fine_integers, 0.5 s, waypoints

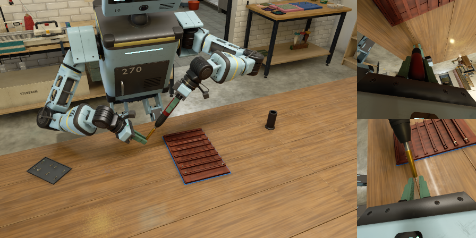R 394 -88 825, 6 71 -70, 100 -8 0, 15. L 405 31 963, -6 -61 -79, 83 -47 31, 30. Base. Camera 1350 -306 1604, -76 30 -57, 36 93 1
39450,-8768,82492,-18331,-16899,-7739,1453,40454,3133,96259,22603,11734,-4695,3048,0,0,0

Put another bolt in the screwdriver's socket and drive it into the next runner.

39265,-10987,83663,-19006,-16405,-7247,953,41151,4941,96647,22751,11813,-4572,31,-6,9,0
